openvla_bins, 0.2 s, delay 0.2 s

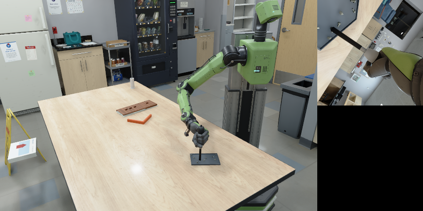R 183 187 1157, -40 42 -81, 91 16 -37, 0, tips 35 64 103, 20 38 68, 6 37 68, -10 33 62. Base. Camera 778, -4 -92 -40

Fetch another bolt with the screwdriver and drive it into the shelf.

121 129 126 127 131 129 0 128 128 128 128 128 128 128 128 128 128 128 128 128 128 128
